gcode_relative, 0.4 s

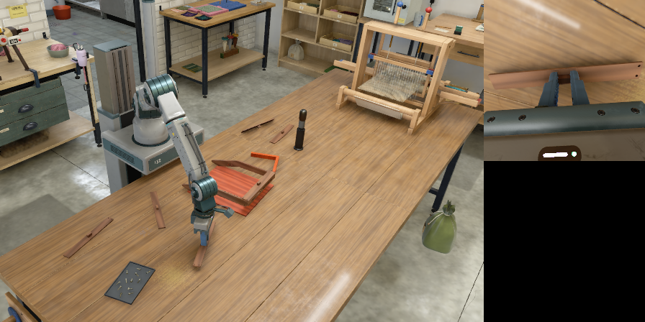R 591 -227 792, 1 -1 -100, 49 -87 1, 17. Base. Camera 1355 -1029 1863, -51 66 -55, 77 63 4

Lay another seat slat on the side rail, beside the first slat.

G91 G1 X-0.9 Y1.1 Z7.0 A0.0 B0.0 C0.0 S0.0
